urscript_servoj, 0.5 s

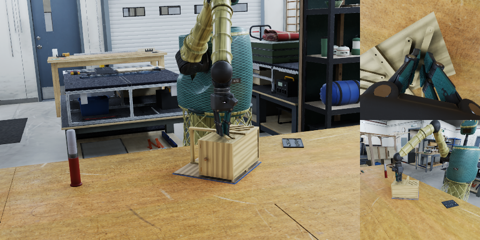R joints 132 -2 -19 88 21 -48 159, 823 -368 190, -1 0 -100, -8 -100 0, 12. Torso joints 611. Base. Camera 2355 -1064 626, -92 31 -22, 33 94 -5
servoj([2.3049, -0.0367, -0.3301, 1.5434, 0.3609, -0.8299, 2.7705])
rq_move(228)
set_torso([0.611])
set_base([0.000, 0.000, 0.0000])

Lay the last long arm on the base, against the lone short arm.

servoj([2.2959, -0.0374, -0.3283, 1.5388, 0.3635, -0.8256, 2.7716])
rq_move(255)
set_base([0.000, 0.000, 0.0001])
